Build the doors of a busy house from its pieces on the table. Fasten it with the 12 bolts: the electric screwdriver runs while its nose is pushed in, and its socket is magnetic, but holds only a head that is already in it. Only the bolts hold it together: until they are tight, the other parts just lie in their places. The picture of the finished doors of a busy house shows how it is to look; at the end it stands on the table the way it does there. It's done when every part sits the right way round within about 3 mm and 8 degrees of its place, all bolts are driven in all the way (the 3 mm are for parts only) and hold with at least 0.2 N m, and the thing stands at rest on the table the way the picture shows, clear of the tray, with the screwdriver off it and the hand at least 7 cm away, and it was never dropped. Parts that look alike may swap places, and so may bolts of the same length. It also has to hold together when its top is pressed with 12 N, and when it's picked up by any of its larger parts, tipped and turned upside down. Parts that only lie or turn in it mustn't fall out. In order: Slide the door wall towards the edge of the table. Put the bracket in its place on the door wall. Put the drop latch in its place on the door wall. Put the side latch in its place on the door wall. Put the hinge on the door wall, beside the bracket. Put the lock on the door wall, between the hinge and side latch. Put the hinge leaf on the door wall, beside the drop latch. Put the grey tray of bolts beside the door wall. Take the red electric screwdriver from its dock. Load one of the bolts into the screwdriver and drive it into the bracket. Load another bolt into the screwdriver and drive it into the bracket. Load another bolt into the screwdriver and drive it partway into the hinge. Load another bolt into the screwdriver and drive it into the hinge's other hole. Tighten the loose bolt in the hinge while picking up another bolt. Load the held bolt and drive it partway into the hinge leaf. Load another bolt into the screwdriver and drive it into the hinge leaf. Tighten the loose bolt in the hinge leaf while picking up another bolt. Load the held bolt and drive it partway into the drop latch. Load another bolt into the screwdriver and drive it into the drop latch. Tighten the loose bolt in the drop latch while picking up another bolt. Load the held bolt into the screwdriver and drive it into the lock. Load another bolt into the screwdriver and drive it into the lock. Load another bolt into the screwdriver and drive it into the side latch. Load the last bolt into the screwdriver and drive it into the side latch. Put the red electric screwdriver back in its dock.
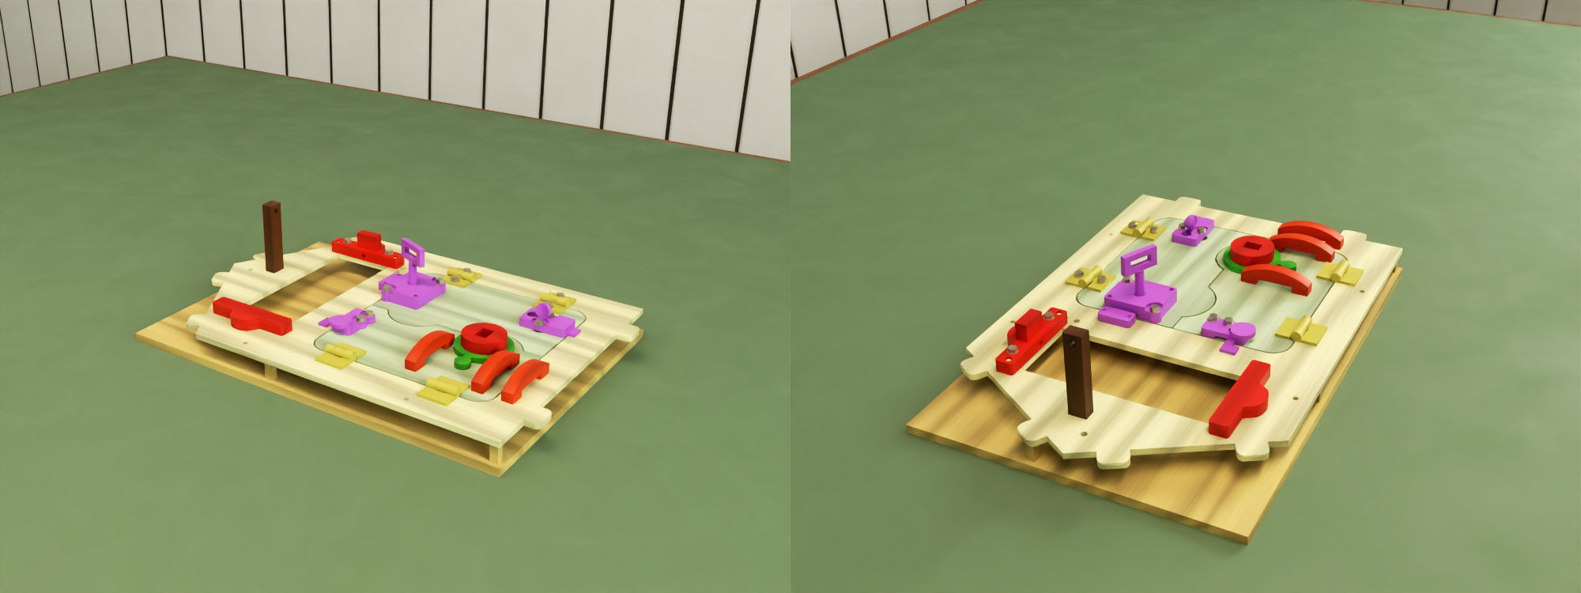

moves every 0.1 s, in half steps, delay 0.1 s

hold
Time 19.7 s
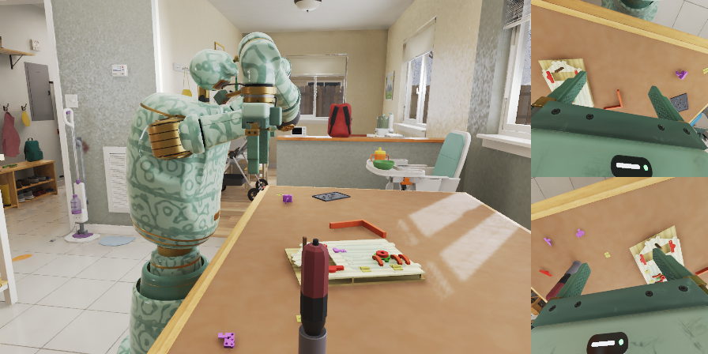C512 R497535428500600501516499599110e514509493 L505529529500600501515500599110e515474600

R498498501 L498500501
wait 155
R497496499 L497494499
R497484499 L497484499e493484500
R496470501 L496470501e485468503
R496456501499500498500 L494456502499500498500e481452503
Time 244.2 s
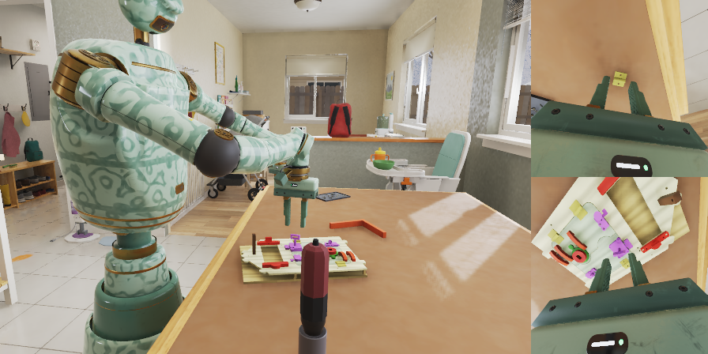C512 R522583475499600500406499533032e477526419 L520603644499600500432499574034e459515623

L500510500
L499510498
L499510498
L499510498
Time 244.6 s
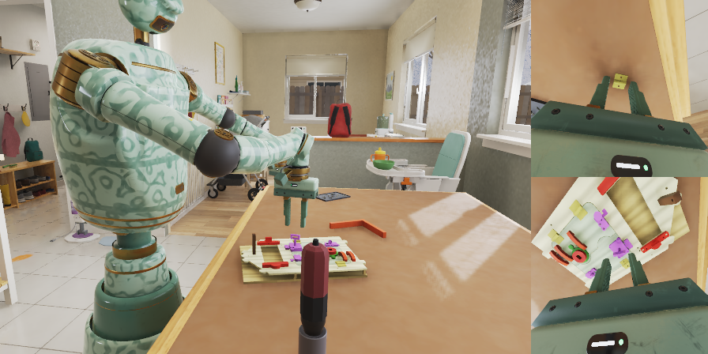C512 R522583475499600500406499533032e477526419 L520605643499600500432500574034e459516622

L499508498
L498506501
L500498500
hold
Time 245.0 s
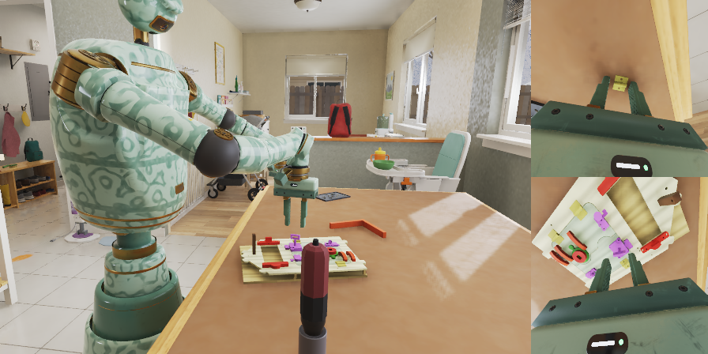C512 R522583475499600500406499533032e477526419 L520606643500600500432500574034e459517622

hold
hold
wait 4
L499498498500500500478
hold
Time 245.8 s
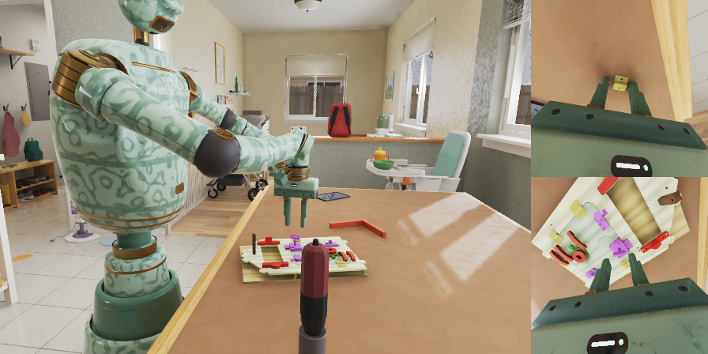C512 R522583475499600500406499533032e477526419 L520606643499600500432499574034e459517622

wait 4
L498498501
L498494501
L500486500
L499468498
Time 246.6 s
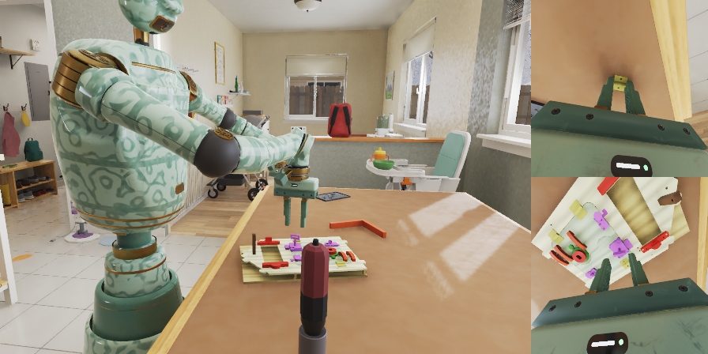C512 R522583475499600500406499533032e477526419 L520605643499600500432499574020e459517622

L501452497
L499448498
L499456498
L500476500
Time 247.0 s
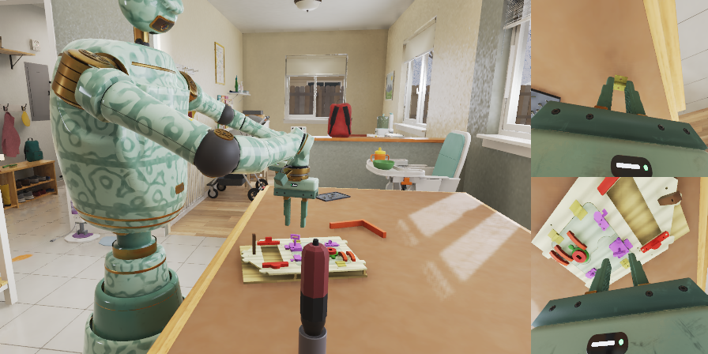C512 R522583475499600500406499533032e477526419 L520597643500600500432499574020e457512625

L500490500
hold
hold
hold
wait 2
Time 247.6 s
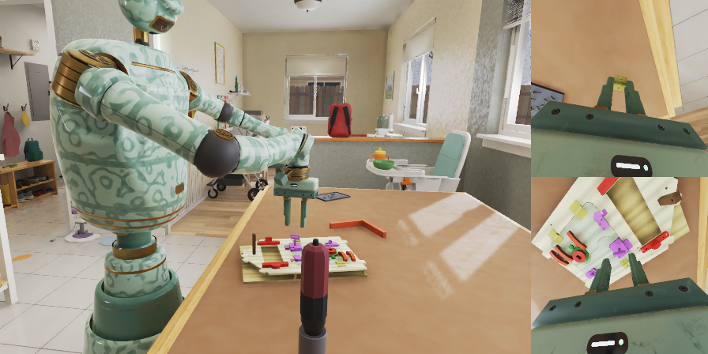C512 R522583475499600500406499533032e477526419 L520594643499600500432499574020e456510626

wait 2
R499498498
R494496487 L501488494
R490492471 L504474485
R482486445 L507456467500504500500
R474478421 L509446448500510500500
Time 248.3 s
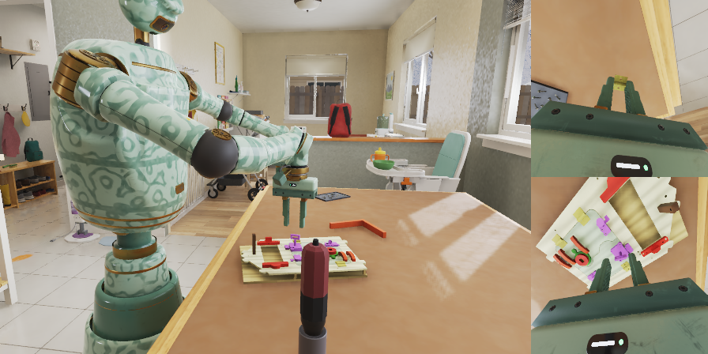C512 R521582471499600500406499533032e476526416 L521591641499600500432499574020e456508626

R467474404 L510454426500522500500
R467472397 L513470407498532501500
R466470395 L514486395498540501500
R466470395 L514496392498546501500
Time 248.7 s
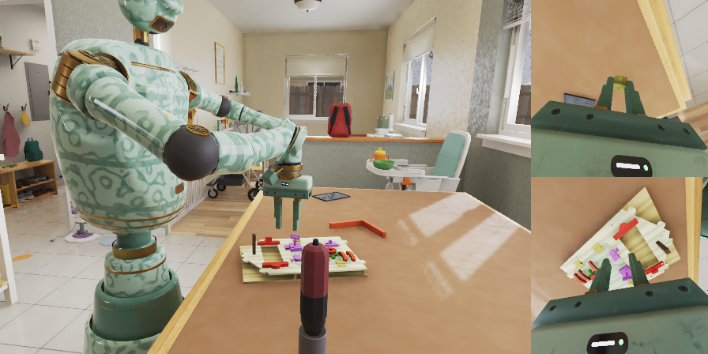C512 R513576449500600500406500533032e467522393 L524582622499600500450499587020e455505627

R465474398 L516500391500548500500
R467478404 L517498392500548500500
R473480424 L516498391500548500500
R482484447 L516498391498548501500
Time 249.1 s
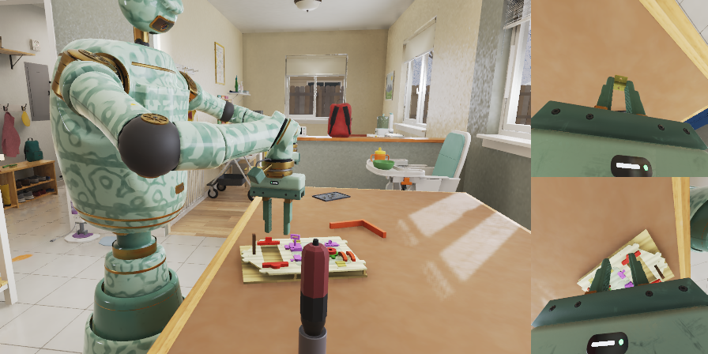C512 R507571431500600500406500533032e458518381 L527582602500600501478499598020e459509625

R491492472 L515498393498548501500
L515496393498548501500
L515496393499548498500
L518498394499548498500
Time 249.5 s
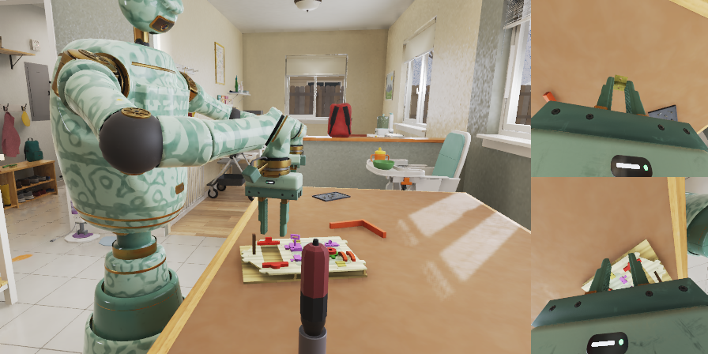C512 R506570426499600500406499533032e453516376 L530582577499600500518500598020e470518616

L518500394500548500500
L518502394500548500500
L516500395500546500500
L515500393500546500500
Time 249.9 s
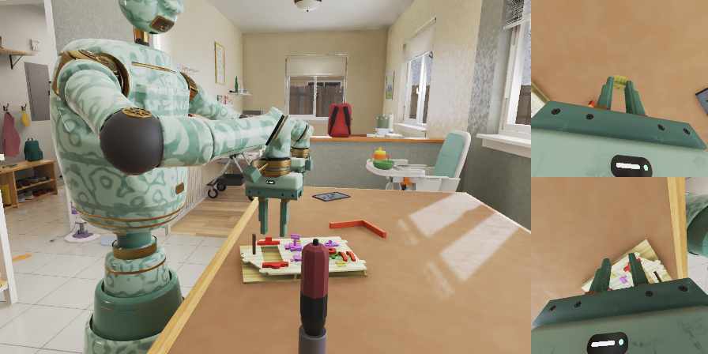C512 R506570426499600500406499533032e453516376 L534582558499600500546500589020e478523606

L516500391499548498500
L516500391499548498500
L517500392499548498500
L517500392500548500500
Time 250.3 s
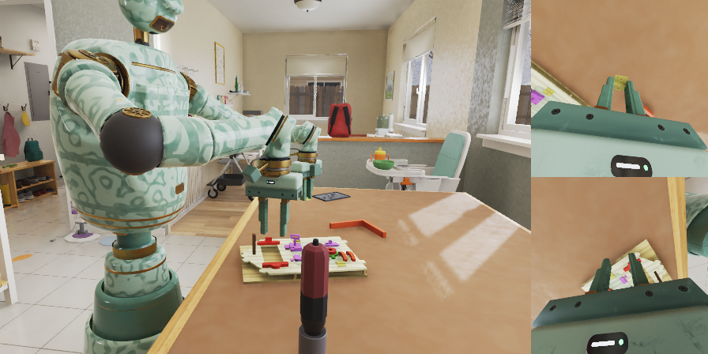C512 R506570426499600500406499533032e453516376 L538582532500600500577500564020e490528586

L517498392500548500500
L517496392499548498500
L515498393499546498500
L516502395499546498500
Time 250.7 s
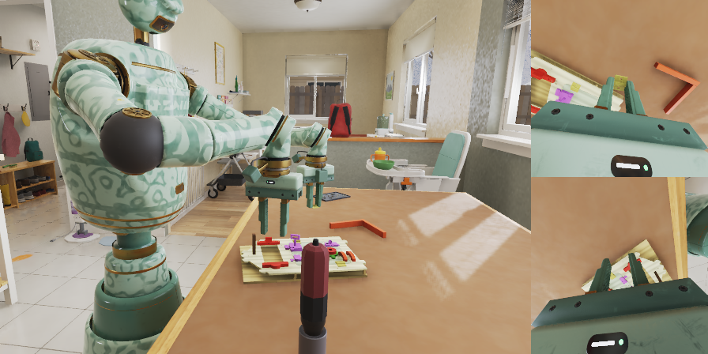C512 R506570426499600500406499533032e453516376 L541582510499600500594501534020e496529566

L515514403499540498500
L513530415499530498500
L509546438499518498500
L507554459498508497500
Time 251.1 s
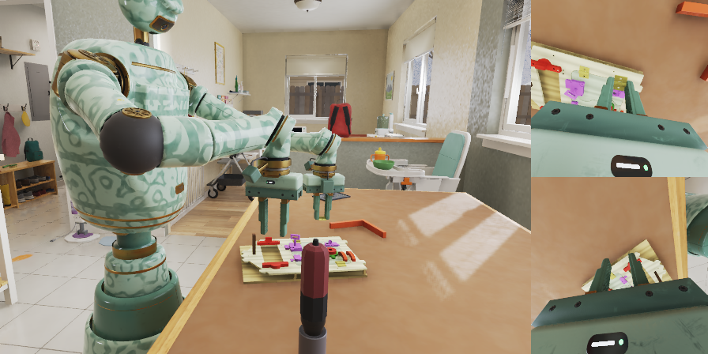C512 R506570426499600500406499533032e453516376 L543586493499600501599501513020e497528550

L505552479
L502544492499500498500
L499532498
L498522501
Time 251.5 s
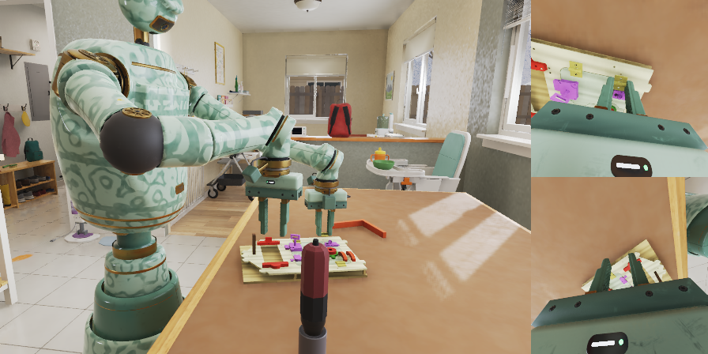C512 R506570426499600500406499533032e453516376 L544596489500600500599500510020e495530541

L500512500
hold
hold
hold
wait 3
